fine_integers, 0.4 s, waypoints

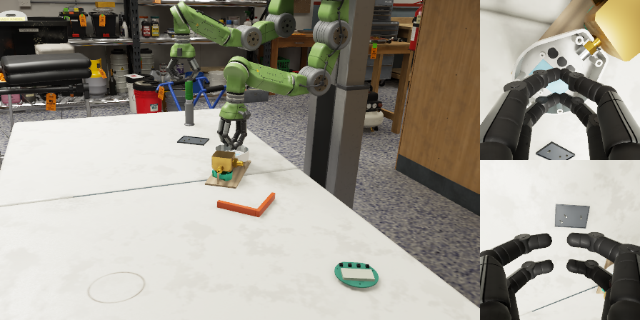R 523 -118 1002, -1 0 -100, -87 50 1, 16, tips 18 -16 130, 18 16 130, -18 15 130, -18 -16 130. L 444 225 848, 7 1 -100, 98 16 7, 0, tips 18 5 147, 18 -5 147, -18 -5 146, -18 5 146. Base. Camera 949 1574 1355, -35 -86 -37, -93 36 3
52321,-11849,100192,15718,-27074,-52,1582,1841,-1612,13037,1842,1571,13048,-1842,1547,13016,-1842,-1625,13030,44435,22499,84759,20043,23613,818,0,1804,532,14675,1842,-535,14692,-1842,-542,14624,-1842,545,14635,0,0,0

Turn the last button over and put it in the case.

52294,-11836,100205,15727,-27093,-27,1558,1841,-1592,13015,1842,1576,13040,-1842,1552,13008,-1842,-1632,13023,44325,23465,84795,13269,26989,2271,0,1806,-560,14153,1842,1148,13887,-1842,921,13886,-1842,-947,13899,-2,-17,-1
